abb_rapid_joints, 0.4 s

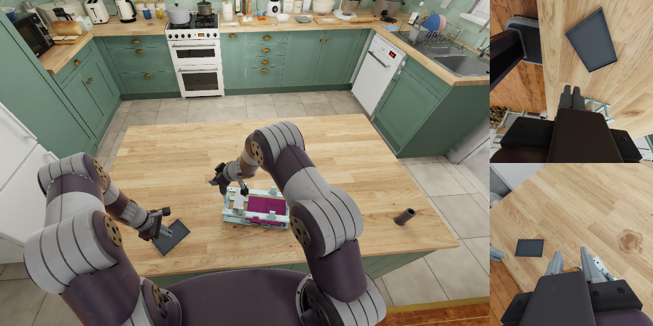R joints -20 42 26 87 -65 -23 35, 538 70 259, 39 52 -76, 81 -59 1, 36. L joints 27 36 47 87 -136 -26 -160, 363 269 154, 0 -33 -94, 100 0 0, 6. Torso joints 850. Base. Camera 19 -5 962, 64 -6 -76, -9 -100 0
T_ROB_R: MoveAbsJ [-20.0,42.1,25.7,86.8,-65.0,-23.2,35.5], vmax, fine, tool0;
T_ROB_R: g_MoveTo 35.6;
T_ROB_L: MoveAbsJ [27.2,36.4,46.9,86.7,-135.8,-25.8,-159.8], vmax, fine, tool0;
T_ROB_L: g_MoveTo 5.5;
Set_torso [850.3];
Set_base [0.0,0.0,0.0];

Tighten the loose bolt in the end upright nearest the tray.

T_ROB_R: MoveAbsJ [-20.0,42.5,26.1,86.5,-64.5,-23.2,35.0], vmax, fine, tool0;
T_ROB_R: g_MoveTo 25.5;
T_ROB_L: MoveAbsJ [27.1,36.5,46.8,86.7,-135.9,-25.9,-159.7], vmax, fine, tool0;
T_ROB_L: g_MoveTo 7.8;
Set_base [0.0,0.1,0.0];
